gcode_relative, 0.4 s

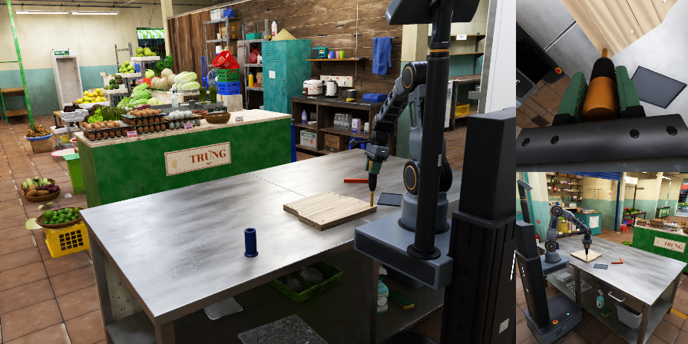R 394 -123 945, 8 19 -98, 91 -42 -1, 32. Base. Camera -700 1111 1415, 81 -51 -28, -54 -84 -4

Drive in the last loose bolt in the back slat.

G91 G1 X0.8 Y0.5 Z-0.8 A0.0 B0.0 C0.0 S0.2
